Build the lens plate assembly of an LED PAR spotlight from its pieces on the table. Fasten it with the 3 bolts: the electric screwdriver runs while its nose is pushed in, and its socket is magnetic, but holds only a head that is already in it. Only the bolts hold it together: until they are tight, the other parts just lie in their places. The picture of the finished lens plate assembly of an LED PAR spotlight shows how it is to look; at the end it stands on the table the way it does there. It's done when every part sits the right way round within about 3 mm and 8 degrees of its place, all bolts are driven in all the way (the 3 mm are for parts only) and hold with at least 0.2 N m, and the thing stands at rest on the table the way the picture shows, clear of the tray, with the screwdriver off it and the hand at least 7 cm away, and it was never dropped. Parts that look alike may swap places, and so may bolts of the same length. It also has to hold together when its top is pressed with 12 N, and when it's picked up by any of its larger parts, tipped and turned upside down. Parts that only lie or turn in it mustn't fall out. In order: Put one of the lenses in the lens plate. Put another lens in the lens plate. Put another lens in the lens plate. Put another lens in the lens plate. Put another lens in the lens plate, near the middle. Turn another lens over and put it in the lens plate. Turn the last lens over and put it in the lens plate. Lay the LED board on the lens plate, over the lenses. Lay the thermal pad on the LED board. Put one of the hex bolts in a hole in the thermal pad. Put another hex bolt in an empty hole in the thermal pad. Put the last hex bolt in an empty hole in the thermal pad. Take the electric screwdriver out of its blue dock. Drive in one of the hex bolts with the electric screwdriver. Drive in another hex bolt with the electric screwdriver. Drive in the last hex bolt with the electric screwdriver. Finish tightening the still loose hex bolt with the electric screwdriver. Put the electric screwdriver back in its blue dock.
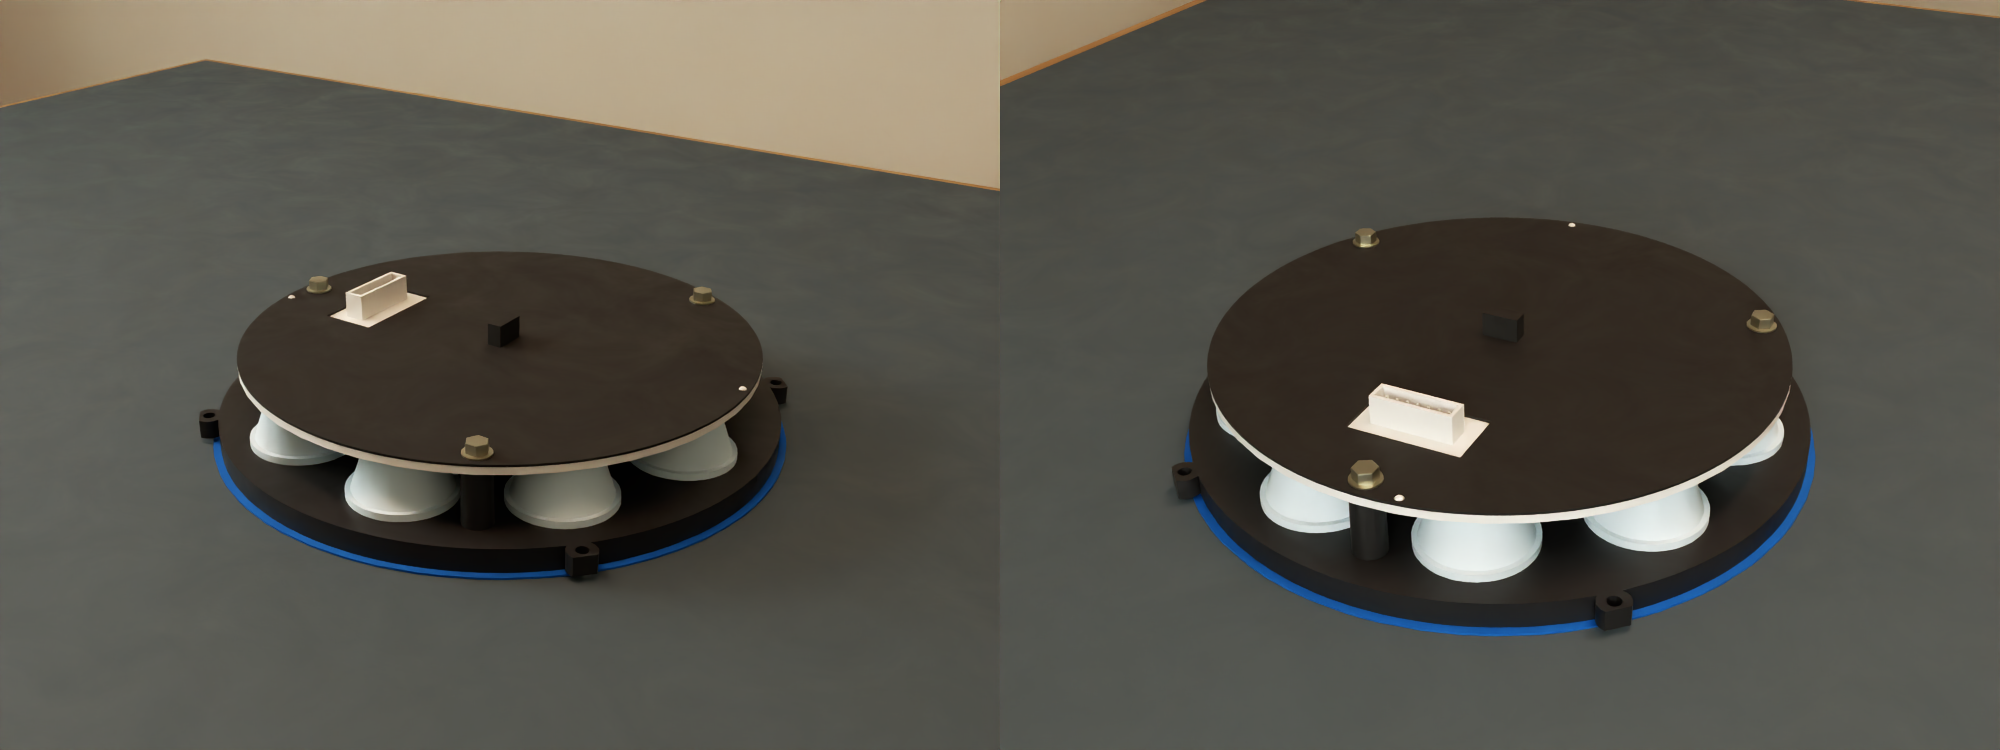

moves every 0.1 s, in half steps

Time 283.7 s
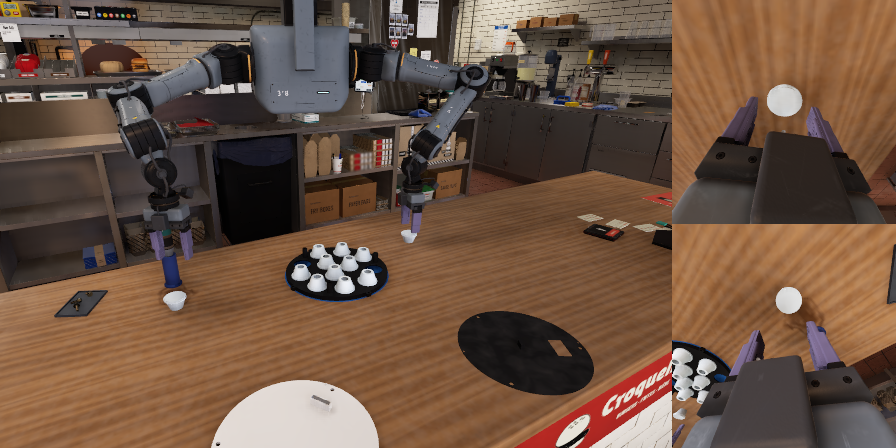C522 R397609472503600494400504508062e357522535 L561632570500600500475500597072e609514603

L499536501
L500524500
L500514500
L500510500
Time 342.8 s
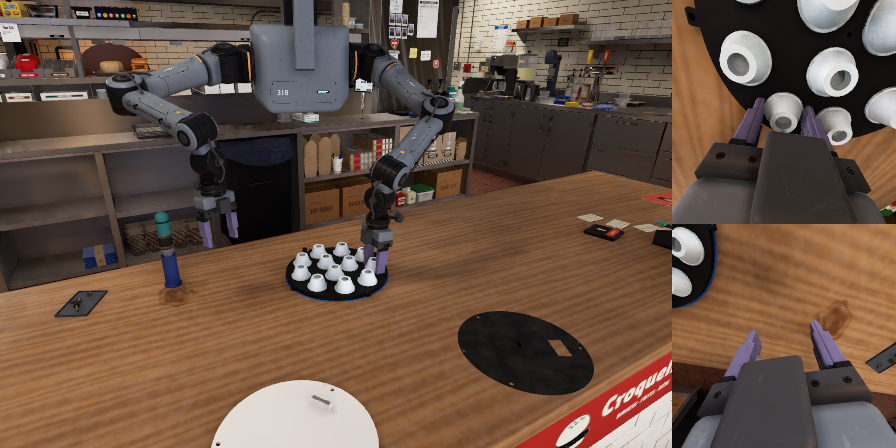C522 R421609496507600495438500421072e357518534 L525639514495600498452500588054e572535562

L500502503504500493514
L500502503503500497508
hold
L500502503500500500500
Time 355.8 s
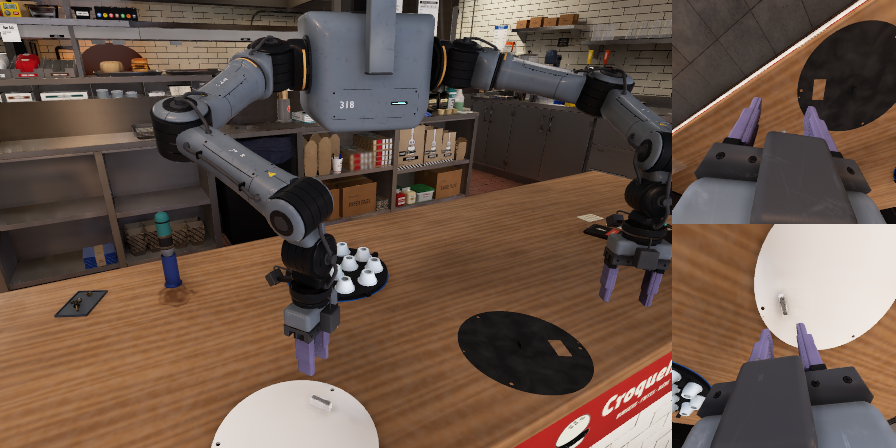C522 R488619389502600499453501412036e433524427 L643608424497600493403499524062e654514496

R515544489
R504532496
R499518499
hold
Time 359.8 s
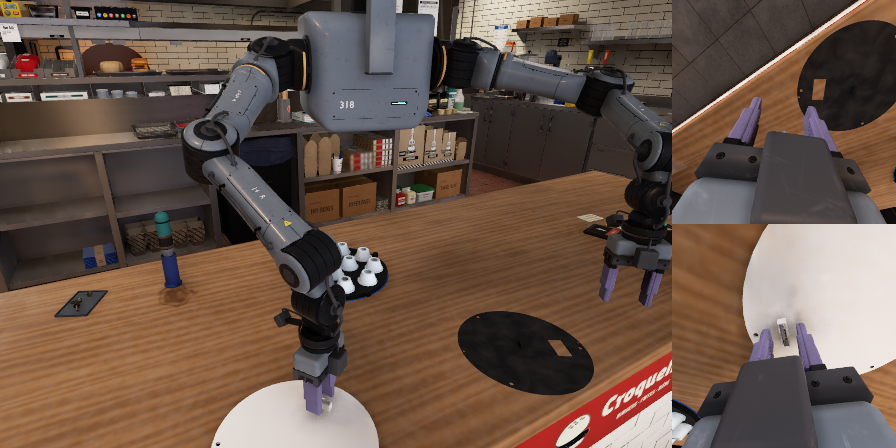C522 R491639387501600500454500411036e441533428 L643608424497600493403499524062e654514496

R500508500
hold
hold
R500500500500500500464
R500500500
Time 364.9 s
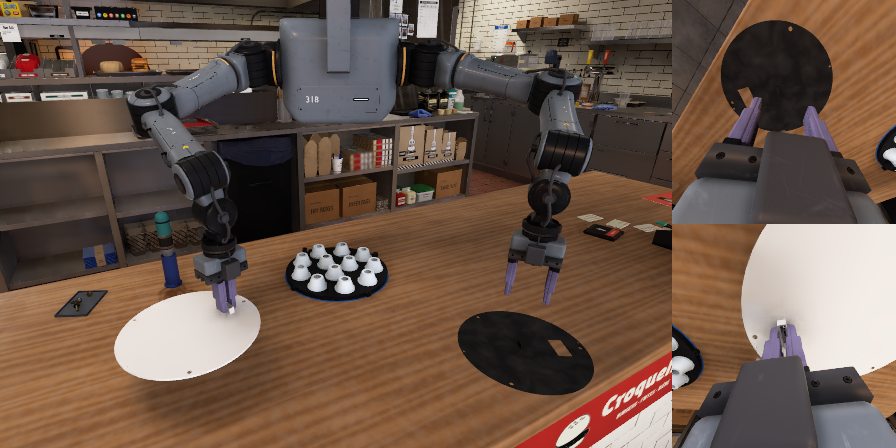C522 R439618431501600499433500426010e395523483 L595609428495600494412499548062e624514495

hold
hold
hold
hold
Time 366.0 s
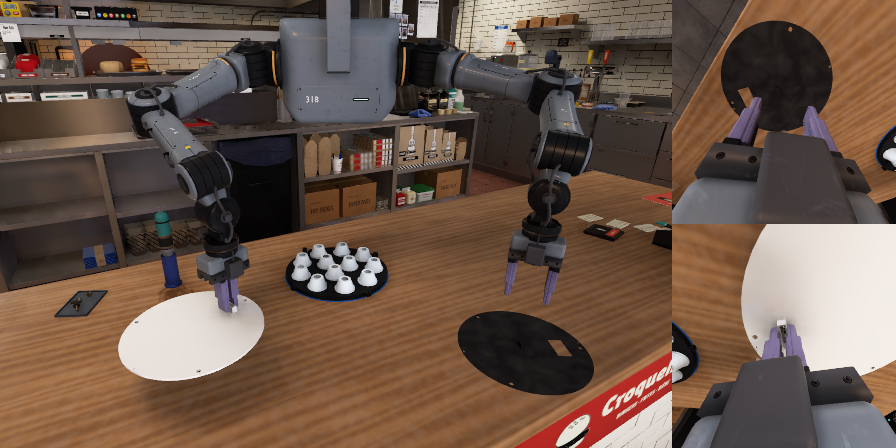C522 R440618432501600499438500422010e394523483 L595608427496600494412499548062e624514495

R515496516500466500500
R515496516499464501500
R515498519499466501500
R517498520500466500500
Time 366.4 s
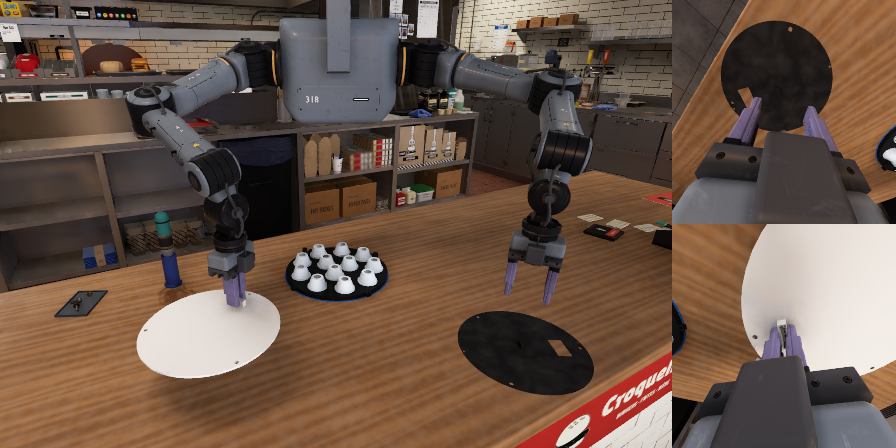C522 R444618437501600499463500407010e394523483 L595608427495600494412499548062e624514495

R518498519500464500500
R521498519497464500500
R524498522497464500500
R519498523500466500500
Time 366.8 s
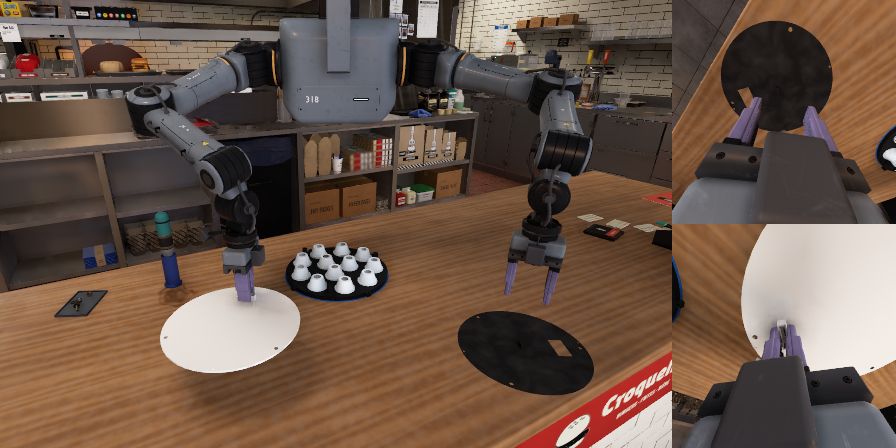C522 R448618441502600499486500401010e394522483 L595608427495600494412499548062e624514495

R519498520500466500500
R521498519499464501500e505492494
R521498519497464500500
R518500519499464499500
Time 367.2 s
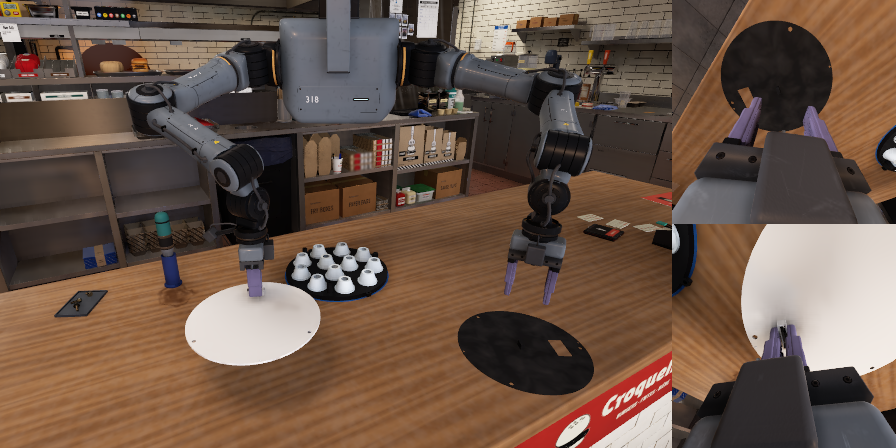C522 R453618446501600500517500402010e395521482 L595608427496600494412499548062e624514495

R517500520500464500500
R519498520500466500500
R521498519499466499500
R519498518499464499500
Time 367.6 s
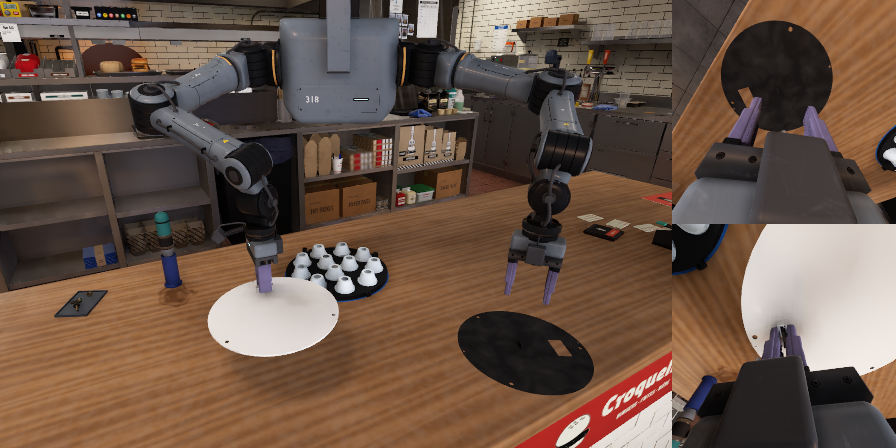C522 R456618451501600501540500408010e396521481 L595608427496600494412499548062e624514495

R518498519497464500500
R519498520497464500500
R521500522499466499500e510492492
R519498520499466499500
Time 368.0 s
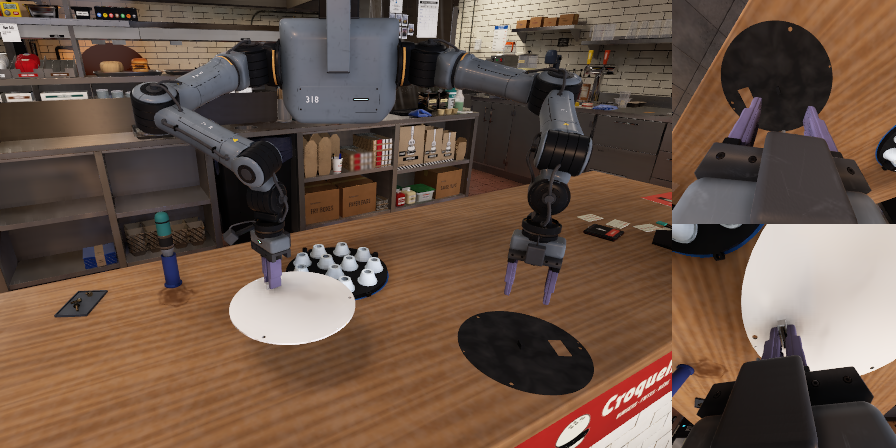C522 R461618456501600501566500425010e398520480 L595609428496600494412499548062e624514495

R518498519499464499500
R519500520499464499500
R519500520500464500500
R519498520500464500500
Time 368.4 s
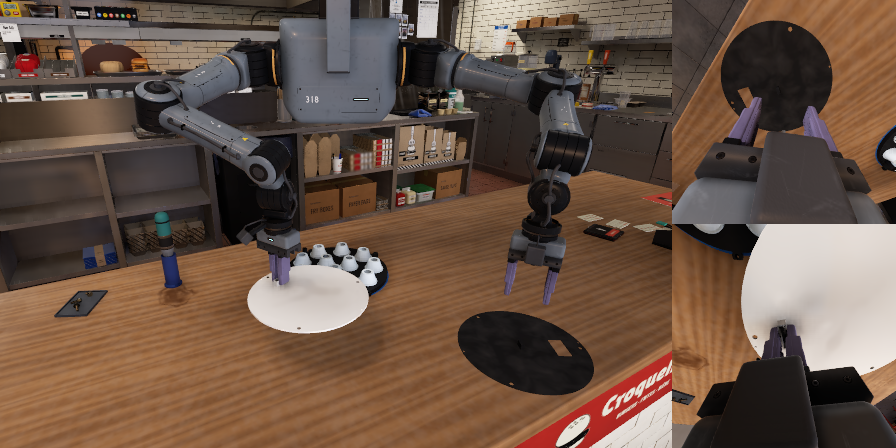C522 R465618461501600501585500447010e400519479 L595609428496600494412499548062e624514495

R519496520500466497500
R519496520500466497500
R519496520499464499500
R521498519499464499500
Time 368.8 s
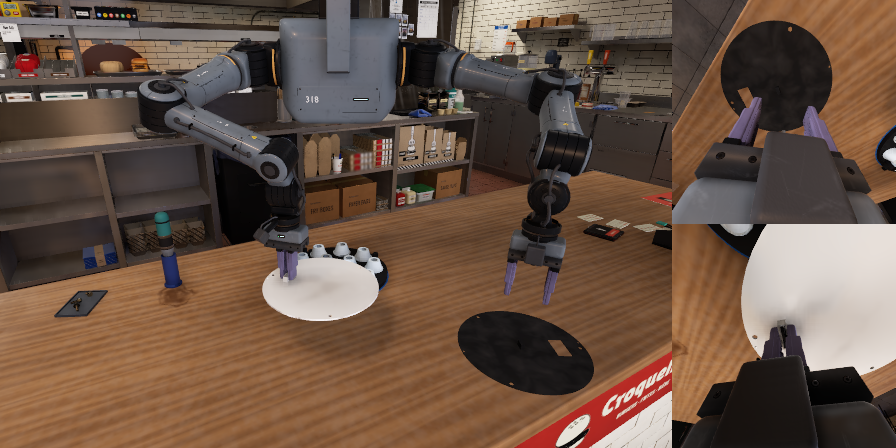C522 R469618465501600501596500472010e403519477 L595609427495600494412499548062e624514495

R521500519499464499500
R518500519499466499500
R518498519501466499500
R518496522501464499500
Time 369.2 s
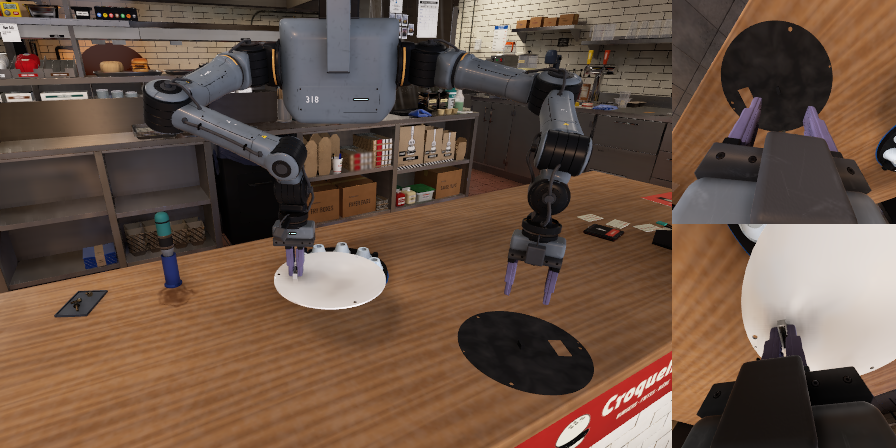C522 R472618469500600501600500495010e406519476 L595609427496600494412499548062e624514495

R521496522500464497500e519492491
R521498522499464499500
R519498520500466500500
R521498519501466499500
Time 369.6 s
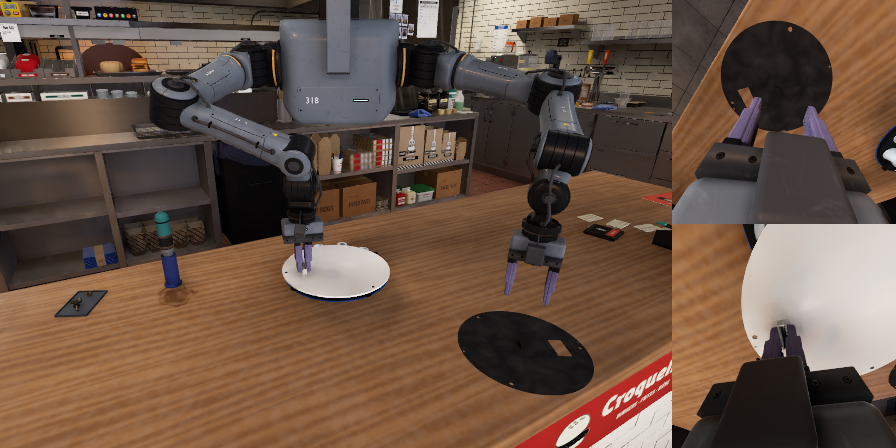C522 R477618474499600501596500526010e411518474 L595608427495600494412499548062e624515495

R521498519501464499500
R519500520500464497500
R519500520500464497500
R518500522501464499500
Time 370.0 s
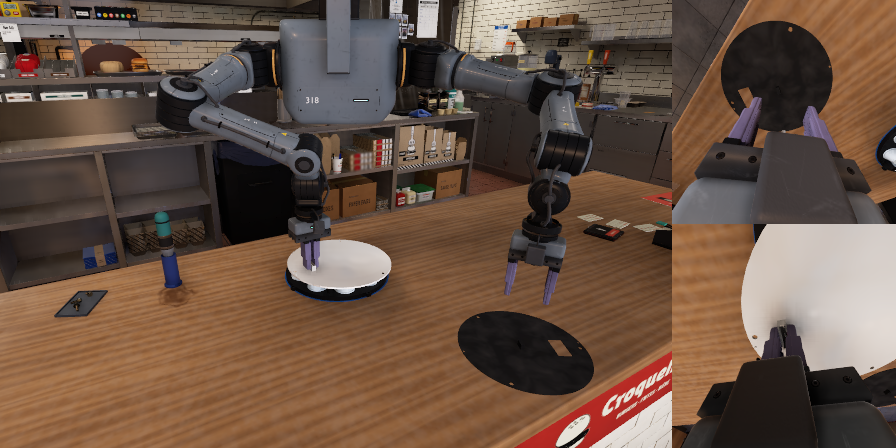C522 R481618478499600501585500552010e415518472 L595609427495600494412499548062e624515495

R519498520501466499500
R519498520501466499500
R519498520501464499500
R519500520501464499500
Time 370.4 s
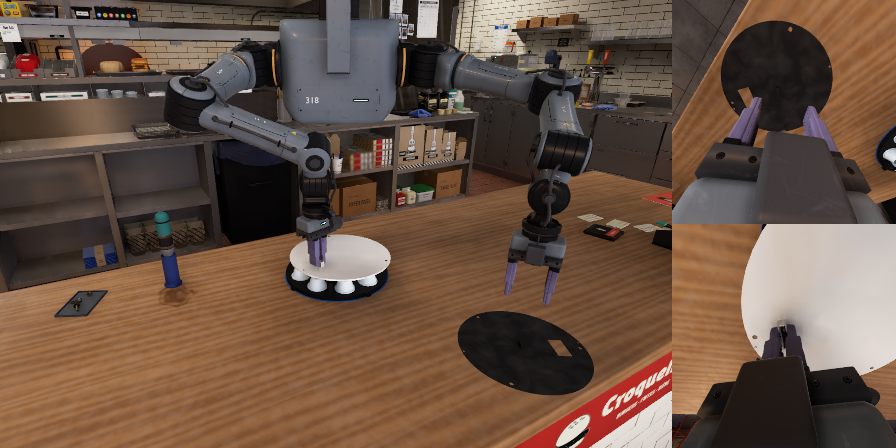C522 R484618482499600501571500571010e420517471 L595609427496600494412499548062e624515495

R519500520501464499500
R519498520501466499500
R519498520501466499500
R519498520500464500500
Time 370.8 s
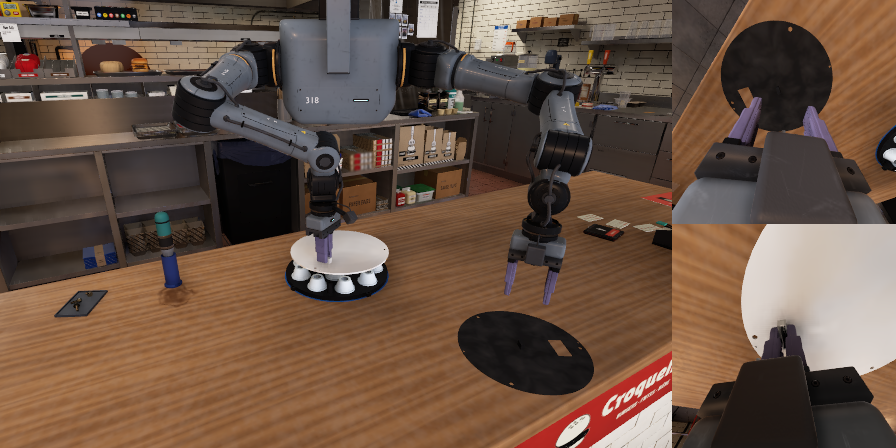C522 R489618487499600501545499589010e425517470 L595609427496600494412499548062e624515495

R518500519500464500500e531492496
R516504518501466499500
R513512515501470499500
R510522512501478499500
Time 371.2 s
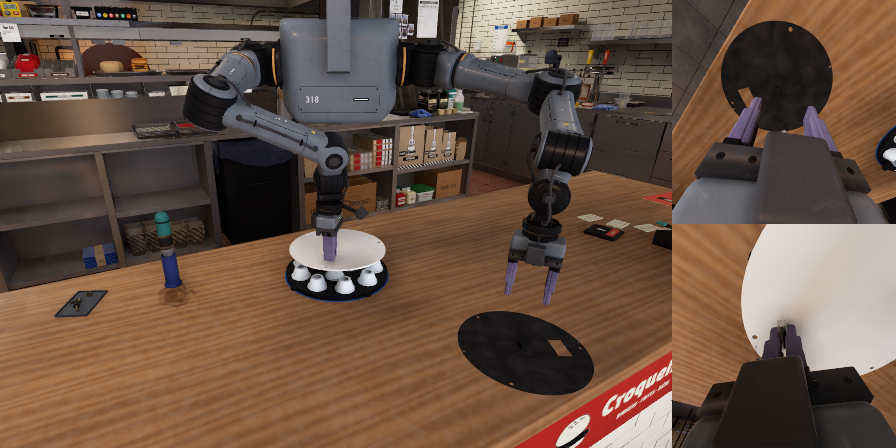C522 R492619490499600500521500598010e431517469 L595609427496600494412499548062e624514495

R509528511501486499500
R506530508
R502524504
R500510500
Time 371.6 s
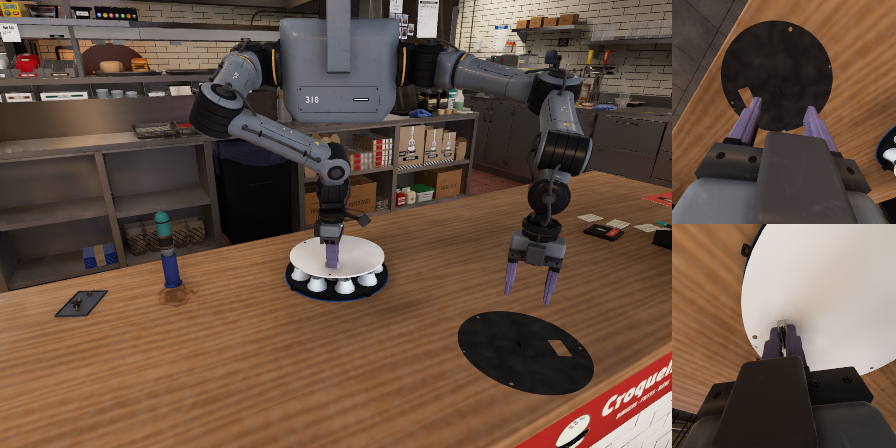C522 R494626492499600500514500599010e433521470 L595609428496600494412499548062e624514495

hold
hold
hold
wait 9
R500504500503498500500
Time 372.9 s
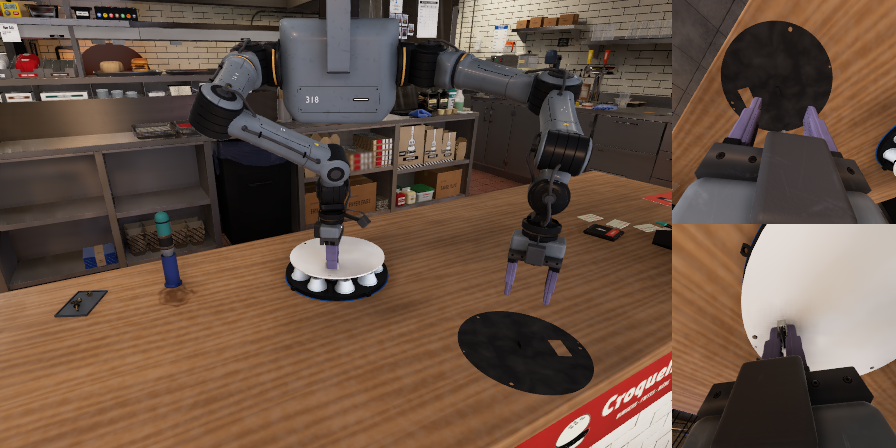C522 R494626492499600500515500599010e433521470 L595609427496600494412499548062e624514495

R500512500504498501500
R499514499506500500500
R500508500
R497504500
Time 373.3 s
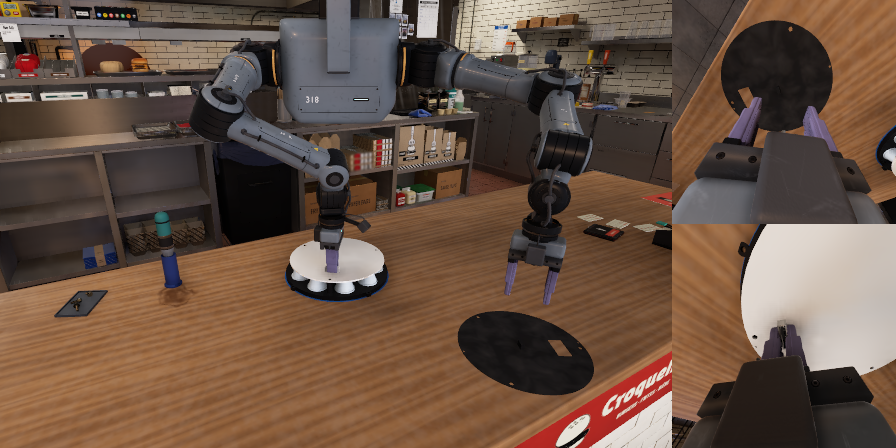C522 R494629492499600502514498599010e433523471 L595608427496600494412499548062e624514495

hold
R500502500
R500502500
R499502501
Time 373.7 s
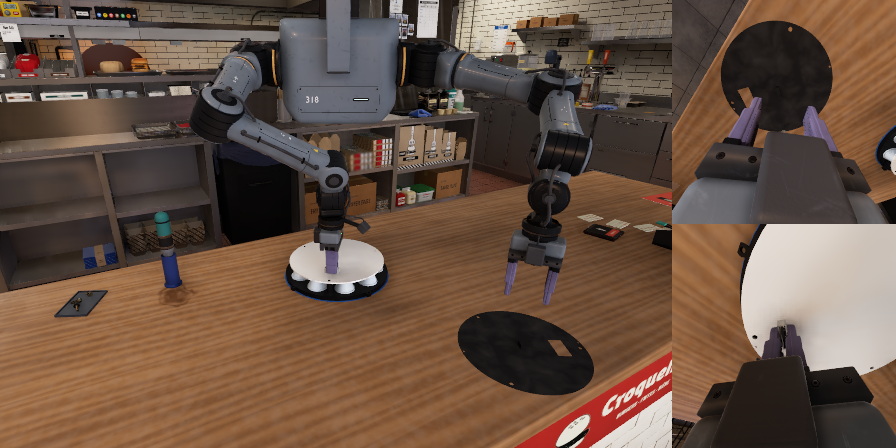C522 R494629492499600502514498599010e433523471 L595608427496600494412499548062e624514495

R499502501
R500502500
R503502500
R501504501
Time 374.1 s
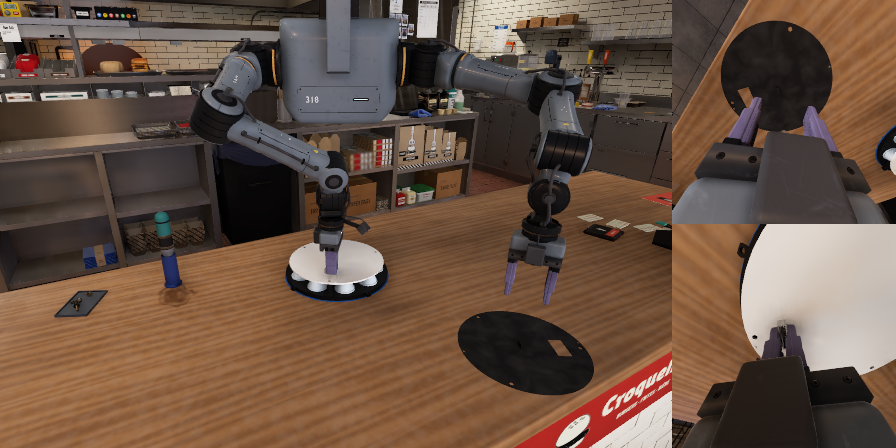C522 R493630492499600502514498599011e433523471 L595608427495600494412499548062e624514495

hold
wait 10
R501504501500500500517
hold
hold
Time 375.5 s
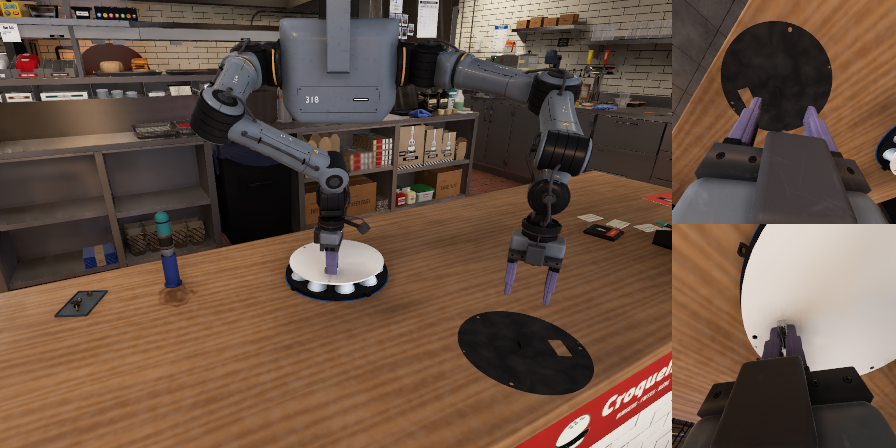C522 R494630492499600502514498599011e434523471 L595609427495600494412499548062e624514495

hold
hold
hold
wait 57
R500498500 L500500500500500500474
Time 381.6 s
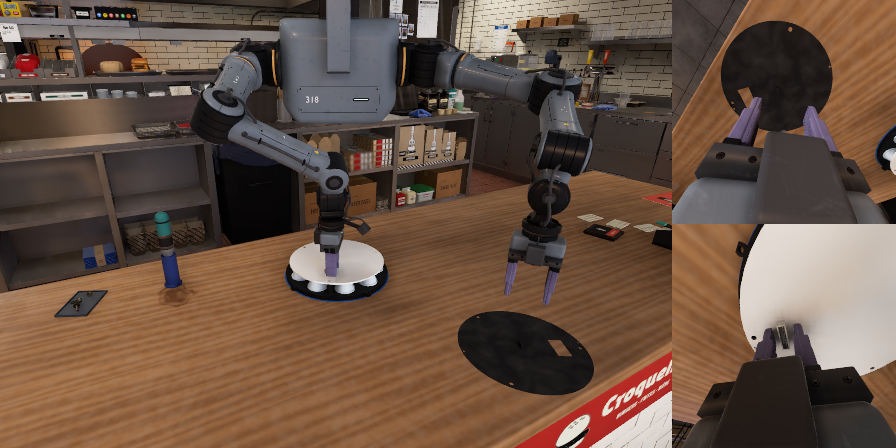C522 R494630492499600502514498599028e434524471 L595608427495600494412499548062e624514495

R496482499 L501504501500494500500
R491462495 L503510503501486499500
R468452479500508500500 L504516504504478498500
R443452464500520500500 L506520505504470498500
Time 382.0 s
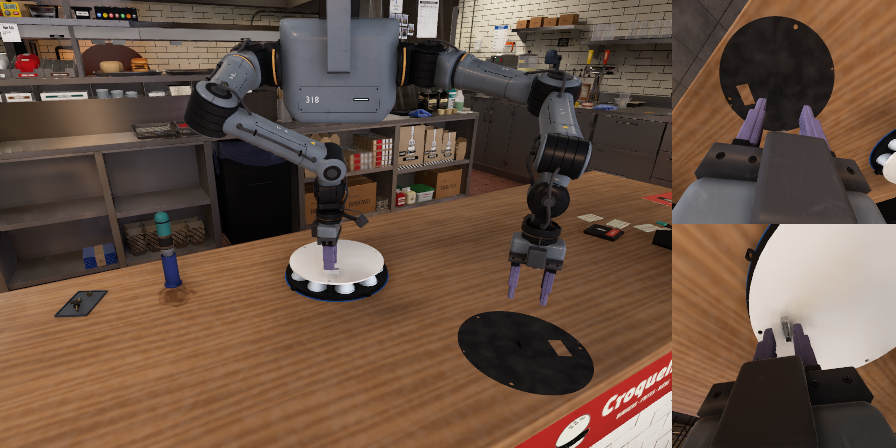C522 R492625491499600502515498599028e429519470 L596610428496600495409499541049e623516494

R421464453500526500500 L506524505504466498500
R413480447501528501500 L507526507504466498500
R410486448501528501500 L509526505504466498500
R411488449500528500500e413470527 L507526504504466498500
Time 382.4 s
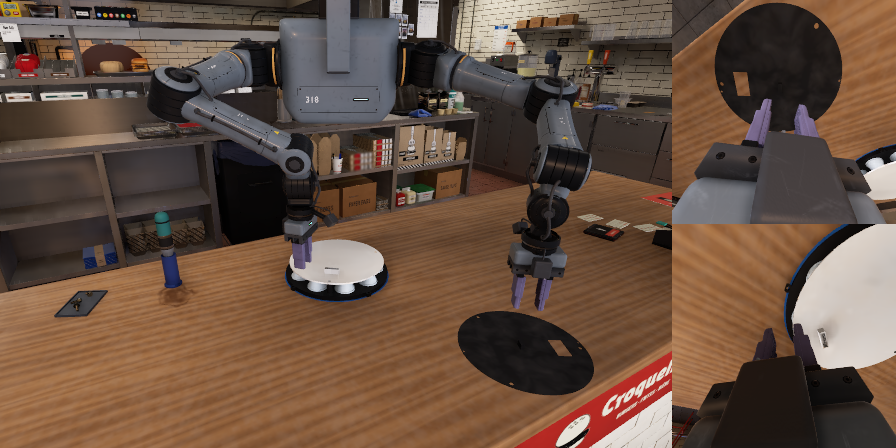C522 R472618479499600502536498593028e409512473 L598616429499600498401499514036e622519494

R411490449500528500500 L506540503503476500500
R410492445500530500500 L504554504503490500500e483520492
R410490445500530500500 L506550503
R410492445500528500500 L503536500
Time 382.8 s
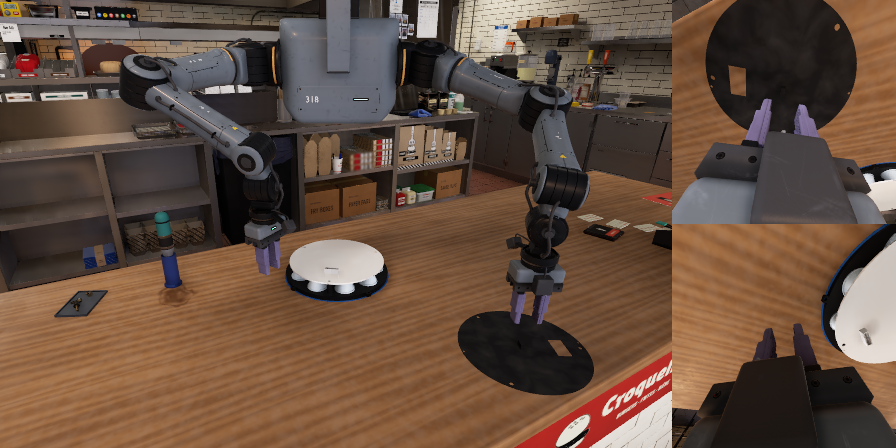C522 R453615468500600503556498583028e392506481 L599626430499600500400499502036e618523492

R410492445499528501500 L503520500
R411490446499528501500 L501506499
R411488446500528500500
R411488446500528500500 L500500500
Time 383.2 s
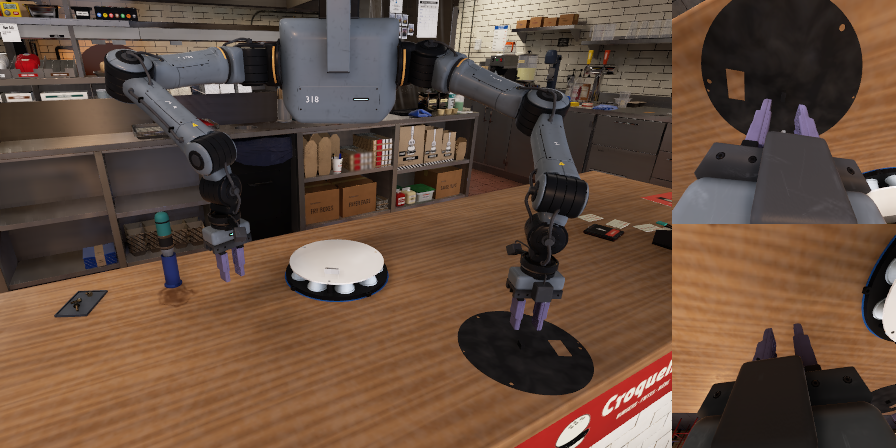C522 R433613456501600502573498569028e381504489 L599628430499600500400499503036e617525491

R411488446500528500500
R411488446500528500500
R411488446500528500500
R411490446499528501500e495490506
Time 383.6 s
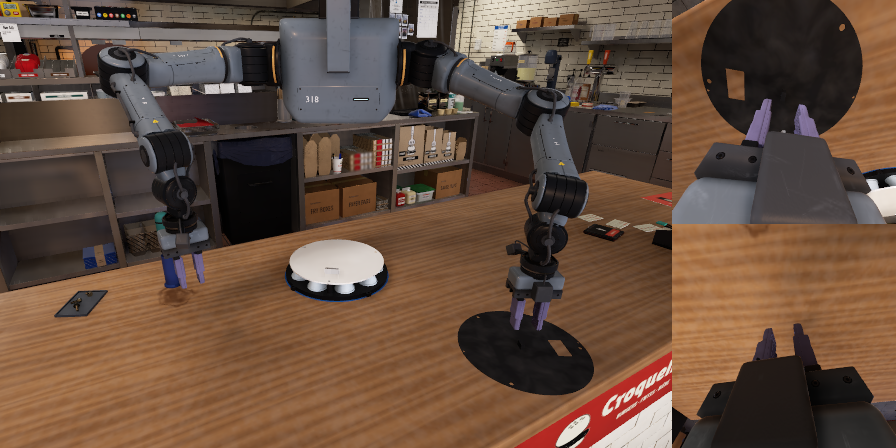C522 R416611445501600503584497554028e376503494 L599628430499600500400499503036e618525492

R416492450499526501500 Le501498501
R426494457500524500500e500498500
R445496471500518500500
R464492478499512501500
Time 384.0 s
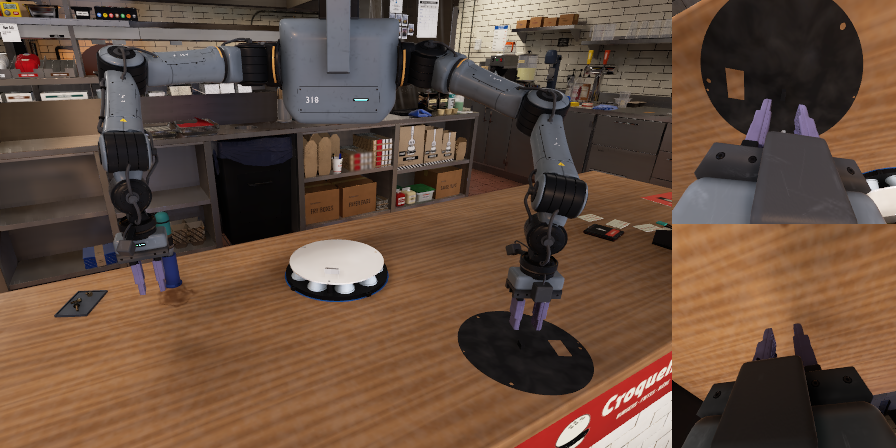C522 R398609436502600502593497537028e376502494 L599629430499600500400499503036e618525492

R483498489
hold
R499500501500500500500
hold
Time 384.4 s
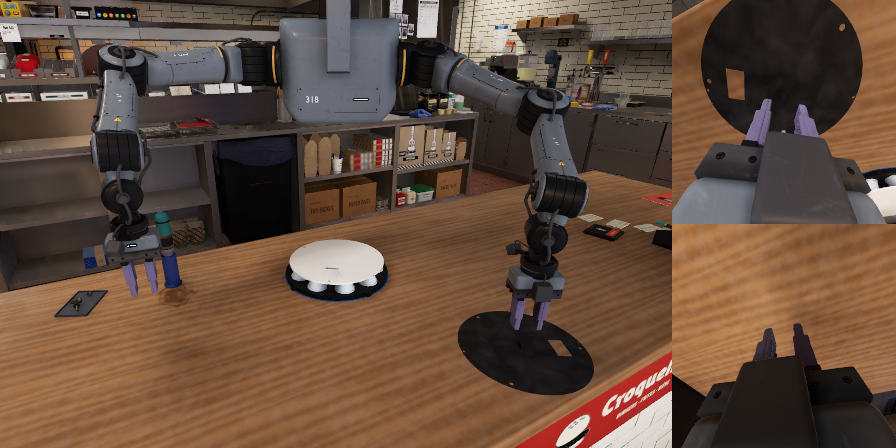C522 R395609434501600502594498533028e376502494 L599628430499600500400499503036e618525491

hold
hold
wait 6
L500506500
L501522501
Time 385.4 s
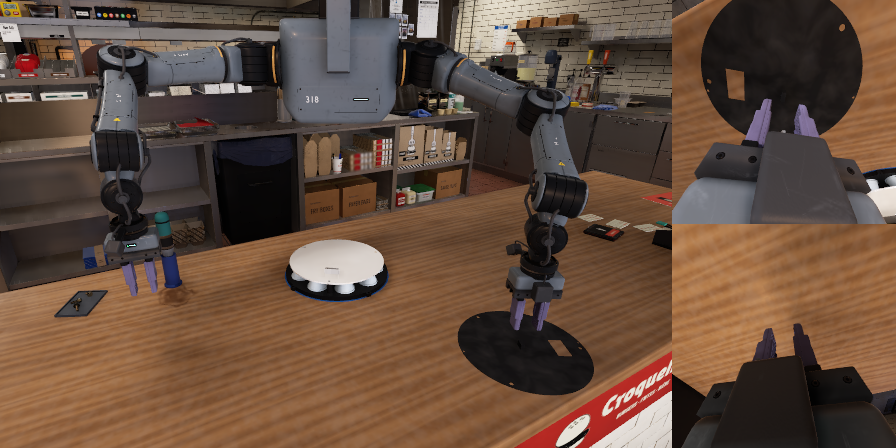C522 R395609434501600502594498533028e376502494 L599629430499600500400499503036e617525491

L501536501501498499500
R500500500 L500544503
L499542499
L501530501
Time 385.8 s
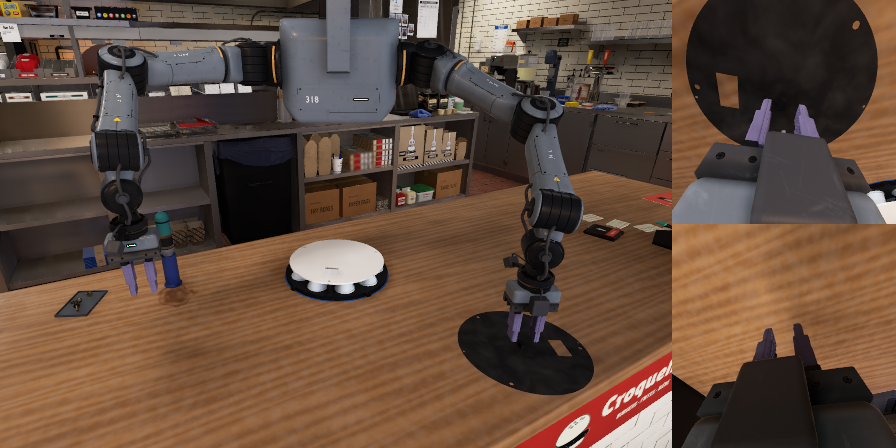C522 R395609434501600502594498533028e376502494 L599638430500600501400500502036e613529490

L501516501
L501510501
L500508500
L500508500
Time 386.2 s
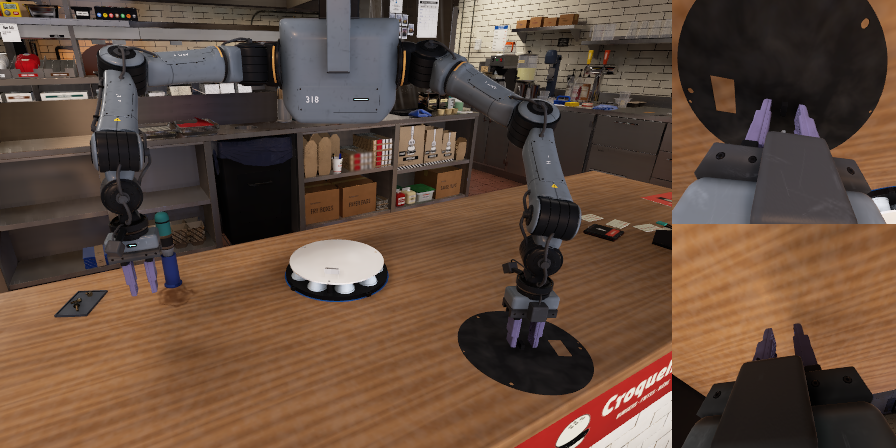C522 R395609434501600502594498533028e376502494 L599640430500600500400500502036e612531490

L500508500
hold
hold
L500498500500500500464
hold
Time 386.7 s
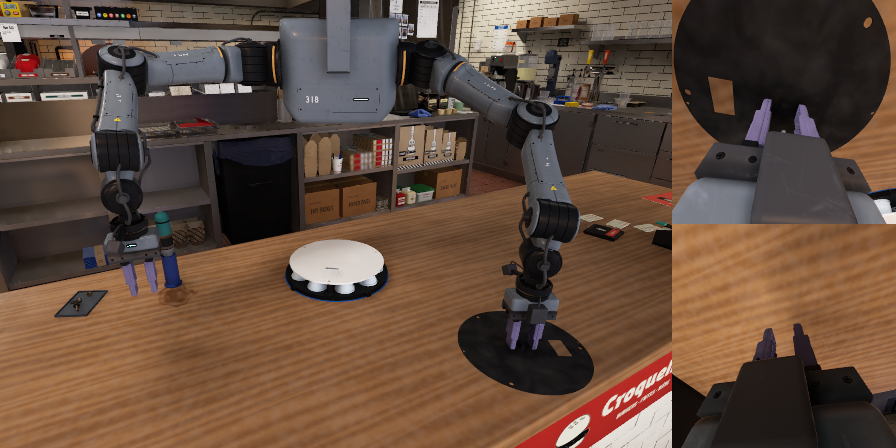C522 R395609434501600502594498533028e376502494 L599641430500600500400500502036e612531490

L500500500
hold
hold
hold
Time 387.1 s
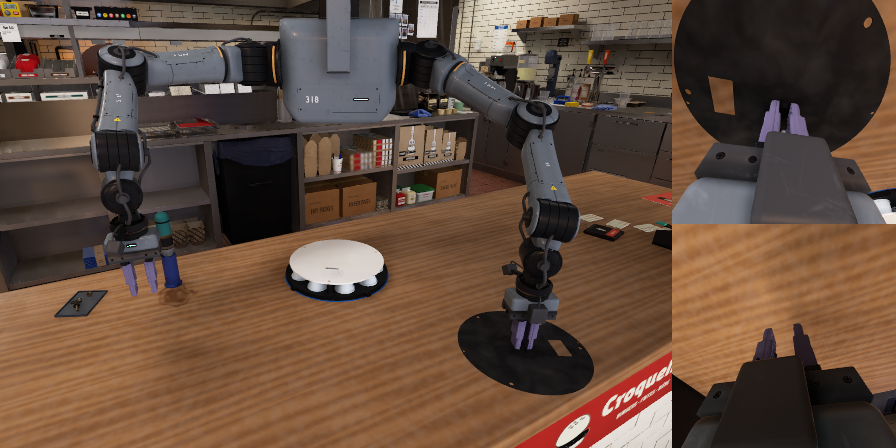C522 R395609434501600502594498533028e376502494 L599641430500600500400500502008e612531490

hold
hold
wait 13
L500496500
L500488500
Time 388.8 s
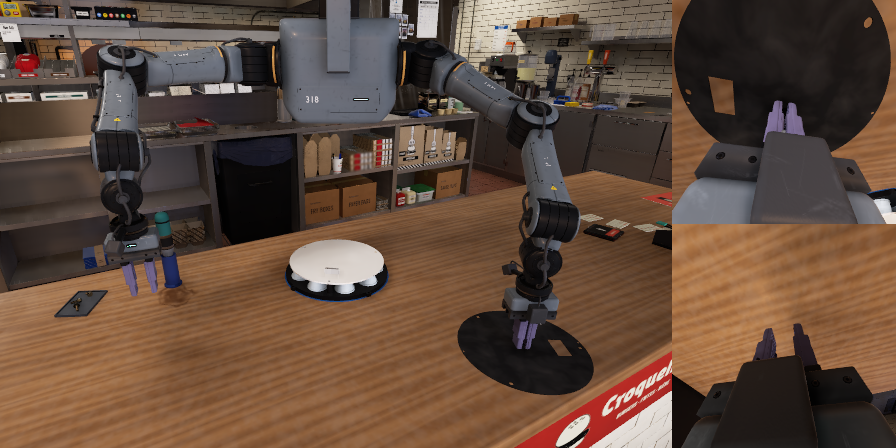C522 R395609434501600502594498533028e376502494 L599641430500600501400500502007e612531490

L500466500
L501440501
L497420503
L490408505e533452511
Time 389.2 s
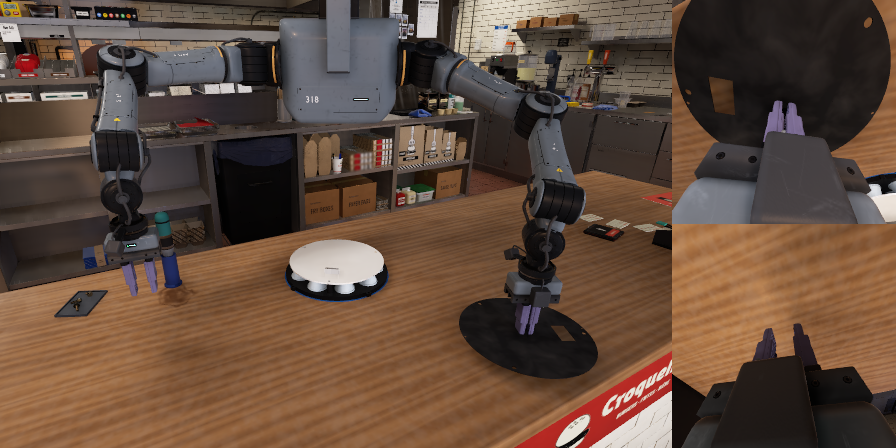C522 R395609434501600502594498533028e376502494 L599629431500600500400500502007e618526492

L474426520501510501500
L455454537501524501500
L439480552500532500500
L429494557500534500500
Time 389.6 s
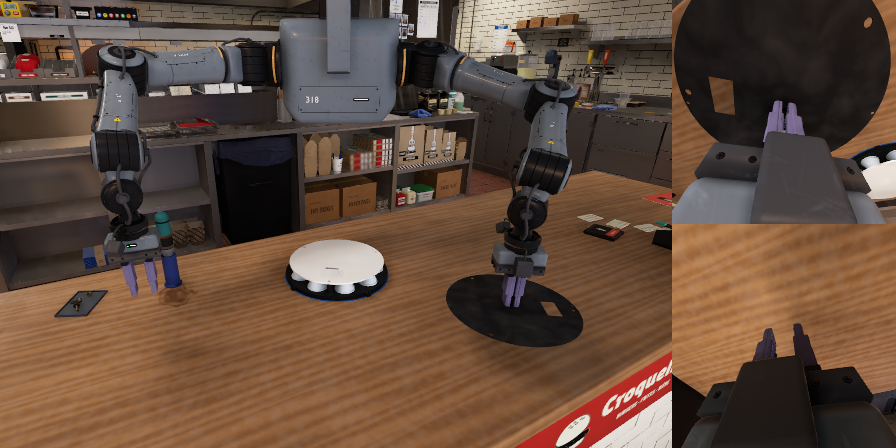C522 R395609434501600502594498533028e376502494 L590618438500600500401500517007e623520496

L426502560501536501500
L426502563501536501500
L427502566500536500500
L424502566500536500500e490506491
